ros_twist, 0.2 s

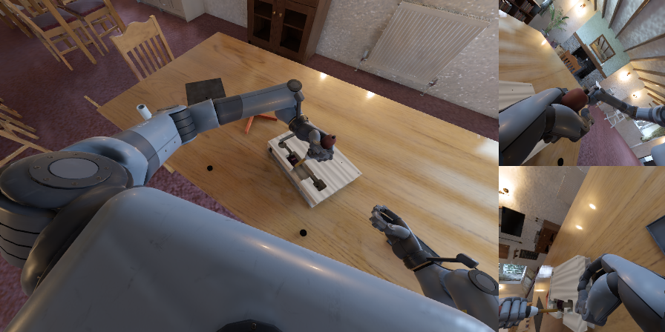R 360 -286 121, 35 94 1, 77 -29 -56, 0, tips 18 39 107, 24 50 109, 6 43 72, -13 41 64. L 400 -86 226, -97 -24 -5, -24 95 19, 0, tips 38 -59 105, 24 -37 70, 6 -36 69, -12 -33 63. Base. Head 21 62. Camera 110 23 648, 43 17 -88, 36 -93 0

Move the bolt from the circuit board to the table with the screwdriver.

right_twist: {linear: {x: 0.000, y: 0.000, z: 0.000}, angular: {x: 0.00, y: 0.00, z: 0.00}}
right_gripper: {position: 0.000}
right_thumb: {thumb_x: 0.000, thumb_y: 0.000, thumb_z: 0.000}
right_index: {index_x: 0.000, index_y: 0.000, index_z: 0.000}
right_middle: {middle_x: 0.000, middle_y: 0.000, middle_z: 0.000}
right_ring: {ring_x: 0.000, ring_y: 0.000, ring_z: 0.000}
left_twist: {linear: {x: 0.004, y: 0.005, z: -0.019}, angular: {x: 0.00, y: 0.00, z: 0.00}}
left_gripper: {position: 0.000}
left_thumb: {thumb_x: 0.000, thumb_y: 0.000, thumb_z: 0.000}
left_index: {index_x: 0.000, index_y: 0.000, index_z: 0.000}
left_middle: {middle_x: 0.000, middle_y: 0.000, middle_z: 0.000}
left_ring: {ring_x: 0.000, ring_y: 0.000, ring_z: 0.000}
cmd_vel: {linear: {x: 0.000, y: 0.000}, angular: {z: 0.00}}
head: {pan: 0.00, tilt: 0.00}
